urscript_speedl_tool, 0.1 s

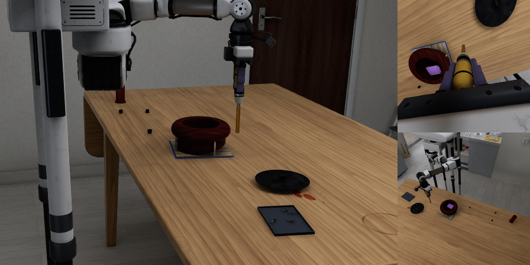R 125 338 1573, 0 100 1, 16 1 -99, 29. Base. Camera 1347, 1 29 96, 100 -3 0

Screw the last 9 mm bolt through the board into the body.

speedl(in_tool([0.143, 0.186, 0.006, 0.00, 0.00, 0.00]), a=5)
rq_move(216)
set_base([0.000, 0.000, 0.00])
